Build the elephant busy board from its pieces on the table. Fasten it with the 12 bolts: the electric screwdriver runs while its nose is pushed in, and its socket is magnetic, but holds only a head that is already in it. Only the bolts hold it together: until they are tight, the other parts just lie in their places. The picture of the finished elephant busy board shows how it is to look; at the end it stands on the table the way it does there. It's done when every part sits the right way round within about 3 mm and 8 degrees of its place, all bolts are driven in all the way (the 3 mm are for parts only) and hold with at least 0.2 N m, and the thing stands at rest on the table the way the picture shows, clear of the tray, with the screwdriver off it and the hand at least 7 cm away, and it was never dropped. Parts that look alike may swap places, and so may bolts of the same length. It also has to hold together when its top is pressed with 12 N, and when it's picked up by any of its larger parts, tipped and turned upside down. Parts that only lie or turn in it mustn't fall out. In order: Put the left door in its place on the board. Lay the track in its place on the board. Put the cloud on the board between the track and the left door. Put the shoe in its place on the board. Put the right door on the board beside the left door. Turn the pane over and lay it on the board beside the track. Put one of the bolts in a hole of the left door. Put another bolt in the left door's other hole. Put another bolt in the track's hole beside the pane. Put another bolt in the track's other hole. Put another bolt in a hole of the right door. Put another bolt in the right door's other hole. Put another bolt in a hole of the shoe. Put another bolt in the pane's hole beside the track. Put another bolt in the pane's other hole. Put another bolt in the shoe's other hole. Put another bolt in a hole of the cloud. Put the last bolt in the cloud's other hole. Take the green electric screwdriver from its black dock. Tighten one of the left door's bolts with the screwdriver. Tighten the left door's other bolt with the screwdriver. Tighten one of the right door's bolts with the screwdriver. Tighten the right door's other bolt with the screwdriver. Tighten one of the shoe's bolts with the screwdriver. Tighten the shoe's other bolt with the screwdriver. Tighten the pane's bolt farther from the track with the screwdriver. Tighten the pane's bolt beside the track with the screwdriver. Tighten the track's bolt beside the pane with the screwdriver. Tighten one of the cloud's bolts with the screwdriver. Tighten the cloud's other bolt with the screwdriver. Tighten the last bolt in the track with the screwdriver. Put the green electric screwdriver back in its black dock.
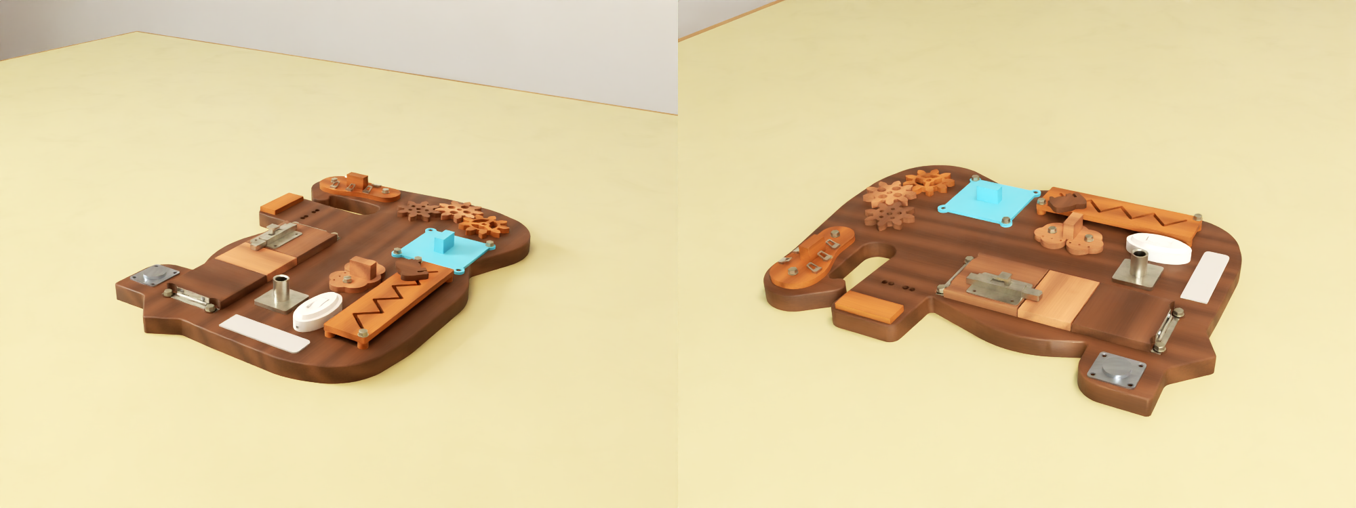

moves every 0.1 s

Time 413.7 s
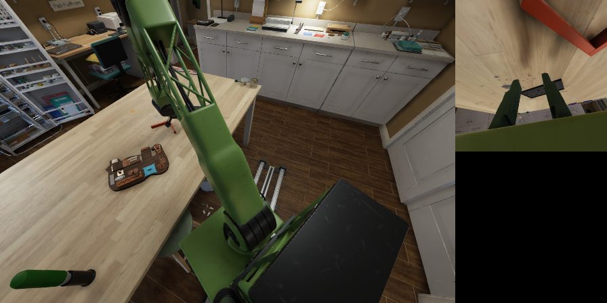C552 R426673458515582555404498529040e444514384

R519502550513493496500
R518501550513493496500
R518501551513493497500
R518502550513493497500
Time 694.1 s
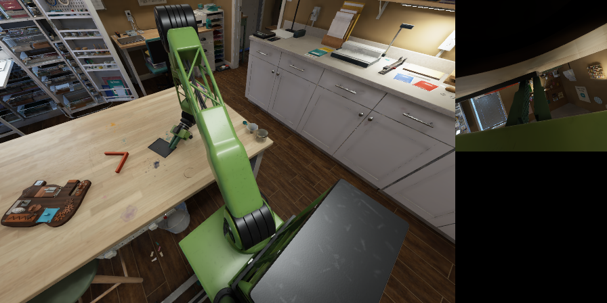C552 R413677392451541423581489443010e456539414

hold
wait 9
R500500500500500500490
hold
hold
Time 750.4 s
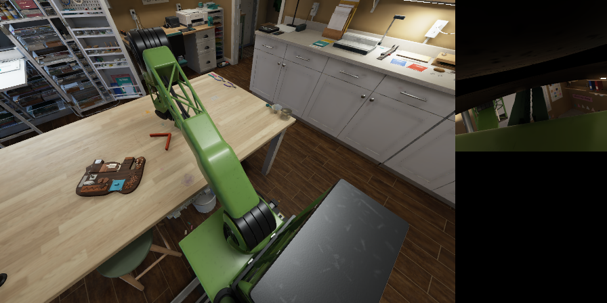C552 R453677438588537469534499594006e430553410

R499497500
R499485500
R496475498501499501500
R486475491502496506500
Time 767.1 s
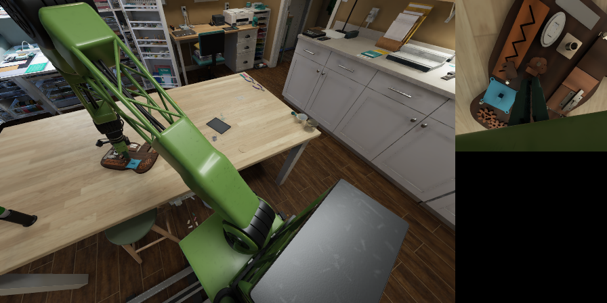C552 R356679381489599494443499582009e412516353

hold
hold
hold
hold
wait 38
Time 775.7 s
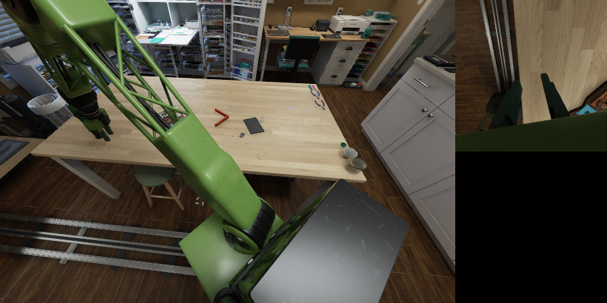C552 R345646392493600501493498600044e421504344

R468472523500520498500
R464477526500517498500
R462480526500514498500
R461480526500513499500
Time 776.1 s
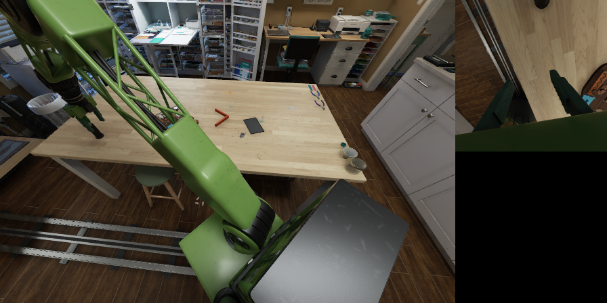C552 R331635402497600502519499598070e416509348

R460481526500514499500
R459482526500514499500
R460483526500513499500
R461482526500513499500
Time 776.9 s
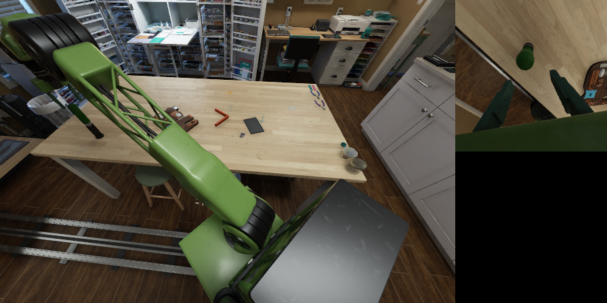C552 R300618424501600501555498583070e395538361

R483493512500506500500
R491498506
hold
hold
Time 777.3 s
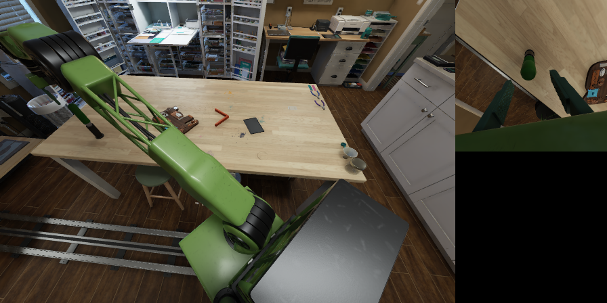C552 R295616428502600501560498580070e391546364

hold
hold
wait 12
R500500500500500500490
R499509498
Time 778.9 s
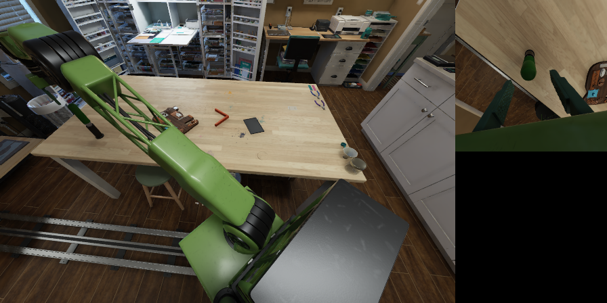C552 R295616427502600501559498580070e391546364

R498521496500500501500
R498532496
R499535498500500500494
R499537500
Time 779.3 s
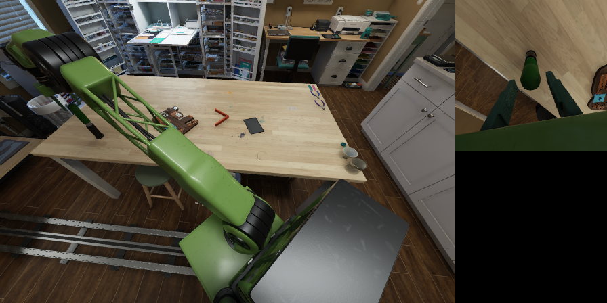C552 R294628426501600501559499580054e390547364

R500538500
R500531500
R500523500
R500513500
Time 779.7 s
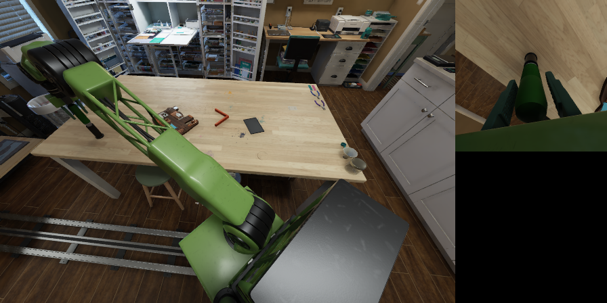C552 R294641426501600501559499580054e388550365

R500505500
hold
R500500500500500501475
hold
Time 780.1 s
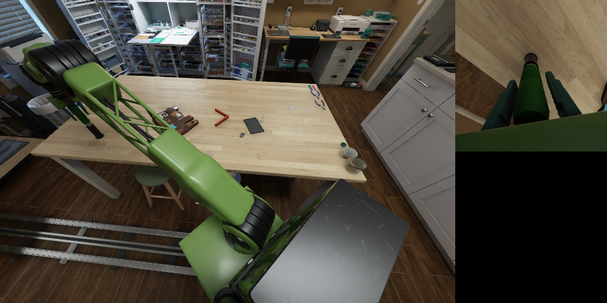C552 R294643426501600501559499580052e388551365

hold
hold
hold
hold
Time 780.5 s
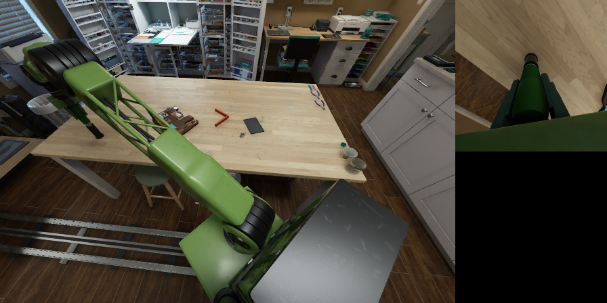C552 R294643426500600501559499580037e389550365

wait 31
R500500500
R500490500
R500477500
R500459499
R500450500
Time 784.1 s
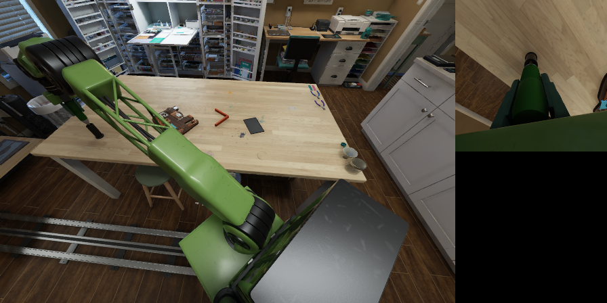C552 R294634426500600501559499580037e390548364

R505452501500498500500
R512461503500497499500
R522474507500495499500
R533486510500492499500
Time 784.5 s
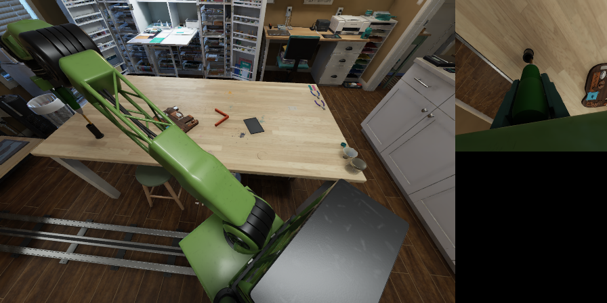C552 R299618428501600501556499583037e395540363

R541498513500490500500
R547503514500488500500
R549506515500488500500
R549507515500488500500
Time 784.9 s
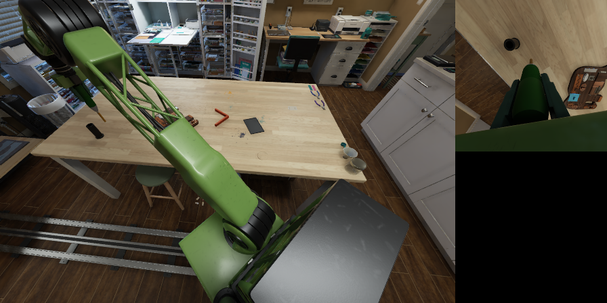C552 R318619433500600501541499591037e408527365

R548506514500488499500
R549505514500488499500
R549506515500488500500
R550506515499487500500
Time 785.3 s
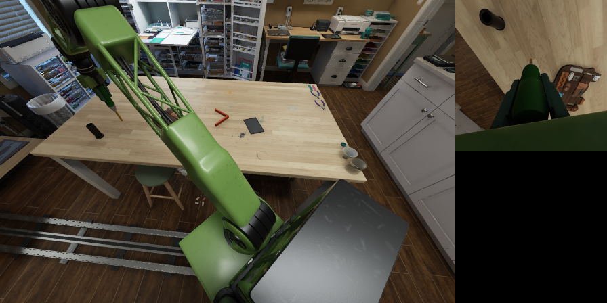C552 R339623440500600501524499597037e420518367

R550505515499487499500
R549506515500488499500
R548506514500488500500
R548506515500488500500
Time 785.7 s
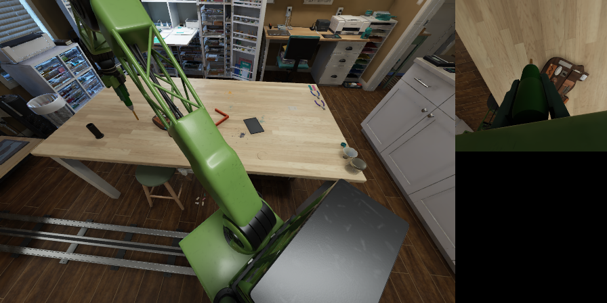C552 R359626446500600501505499600037e432511370

R549507515500488499500
R549507515500488499500
R550507514500488500500
R549507515500488500500
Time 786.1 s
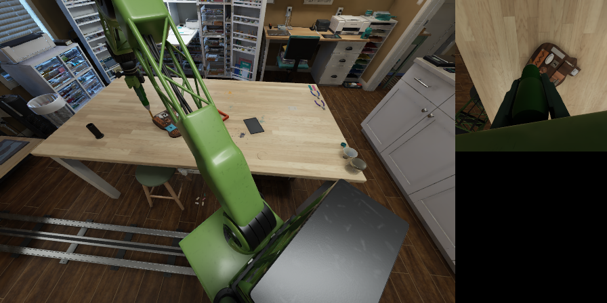C552 R380630452500600501487499599037e443507374

R549506515500488500500
R548507515500488499500
R547507515500488499500
R543506514500489500500
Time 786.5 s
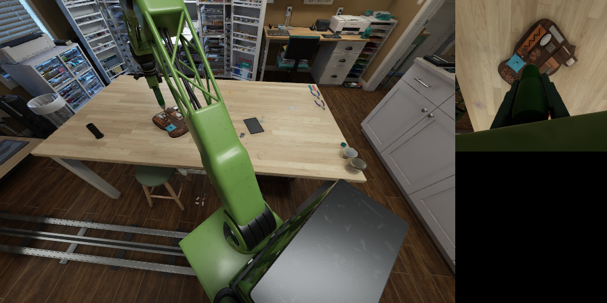C552 R401634458501600501469499595037e454504378

R535504511500491500500
R525502508500493500500
R514500504
hold
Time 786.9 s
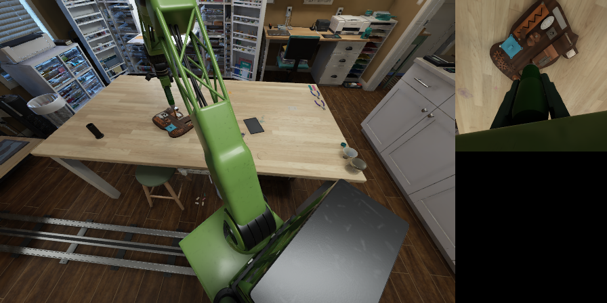C552 R412635462500600501460499592037e459503380

hold
R500499500
hold
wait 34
R501500501
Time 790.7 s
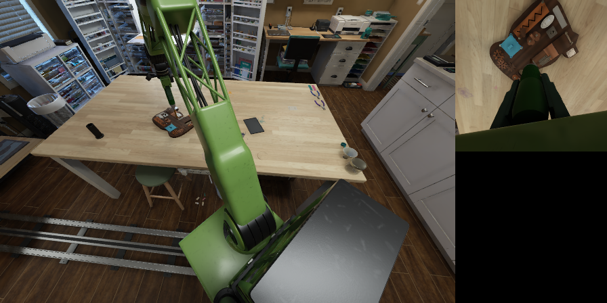C552 R412635462501600501460499592037e460503380

R505504503501499500500
R506507504
R504506502
R501503501
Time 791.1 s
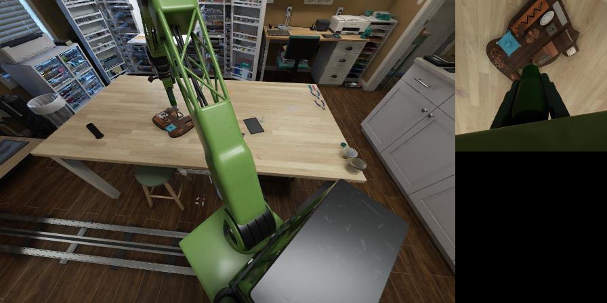C552 R414638463500600502459499591037e460504381

hold
R500499500
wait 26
R500499500
R500500499
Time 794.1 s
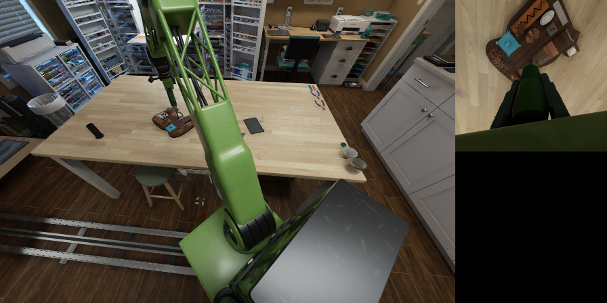C552 R414639463501600502459499591037e460504382

R500501499
R500501499
R500500500
hold
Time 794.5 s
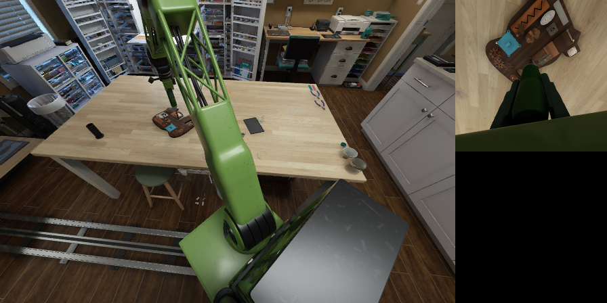C552 R414639463501600502459499591037e460505382

R500500501
R500500501500500501500
hold
hold
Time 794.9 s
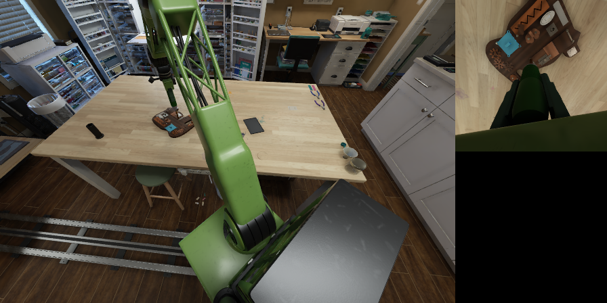C552 R414639463500600502459499591037e460505382

hold
R500500499
hold
R500500498
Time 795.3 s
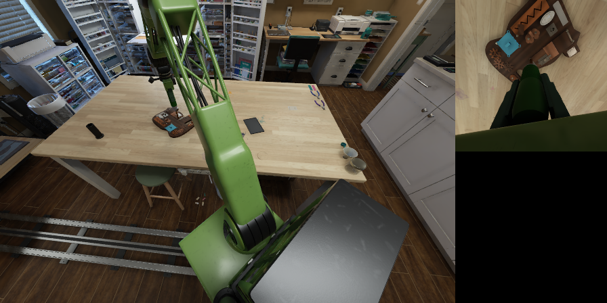C552 R414639463500600502459498591037e460504382

R500501498
hold
hold
hold
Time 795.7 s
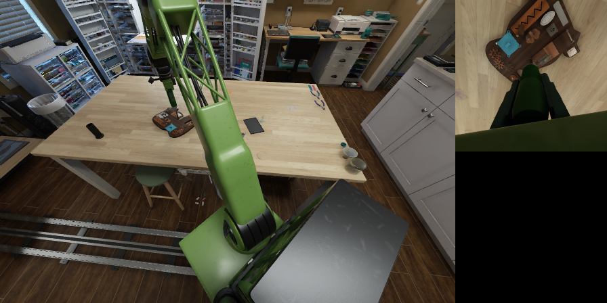C552 R414639462500600503459498591037e460504382

hold
hold
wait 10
R500501500
hold
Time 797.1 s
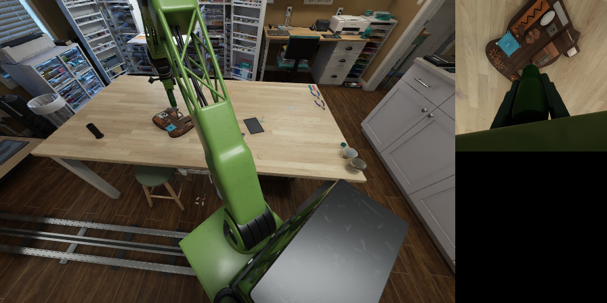C552 R414639463500600502459498591037e460504382

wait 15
R500500499
R500499499
hold
R501500499
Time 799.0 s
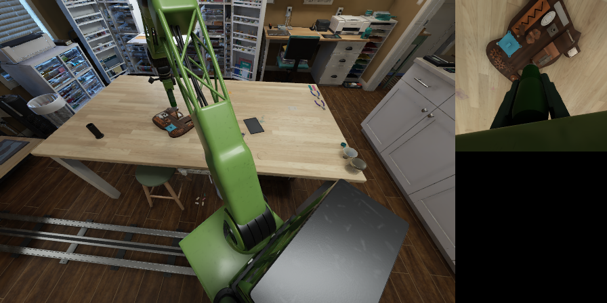C552 R414639462500600502459498591037e460504382

R501500499
R500500499
hold
hold
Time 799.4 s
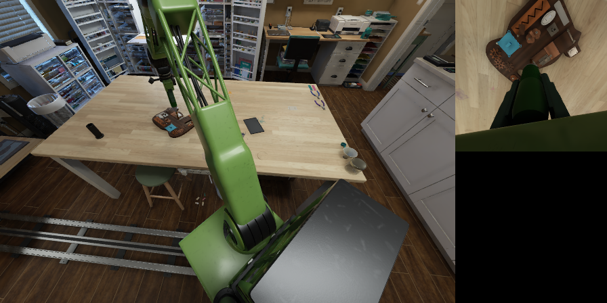C552 R414640462500600502459498591037e460504381

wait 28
R500501500
R500503500
R500504500
R500504500
